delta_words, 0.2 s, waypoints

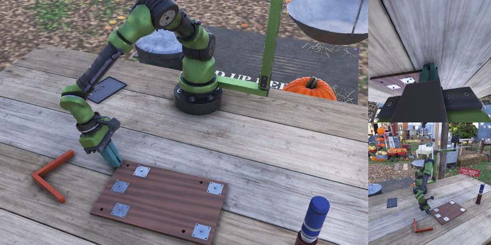R -204 726 710, 38 92 -11, 29 0 96, 6. Camera 1502, -1 64 77, 100 1 0

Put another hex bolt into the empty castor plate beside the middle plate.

R right 1 up 11 near 6 tipleft 2 open 1
